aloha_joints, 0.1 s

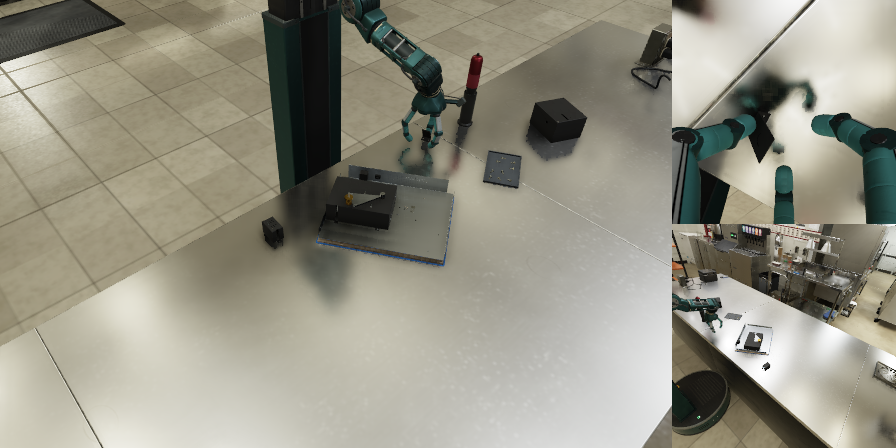R joints -4 2 71 33 -82 70, 350 66 26, 3 -10 -99, 30 -95 10, 60, tips 0 -39 153, 33 19 153, -33 19 153. Torso joints 841. Base. Camera 1154 -1002 932, -54 48 -69, 67 74 0
[-0.076, 0.032, 1.233, 0.582, -1.438, 1.214, 0.41, 0.000, -0.039, 0.153, 0.033, 0.019, 0.153, -0.033, 0.019, 0.153, 0.841, 0.000, 0.000, 0.000]

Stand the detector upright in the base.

[-0.084, 0.032, 1.223, 0.584, -1.426, 1.215, 0.41, 0.000, -0.038, 0.153, 0.033, 0.019, 0.153, -0.033, 0.019, 0.153, 0.841, 0.000, 0.000, 0.000]
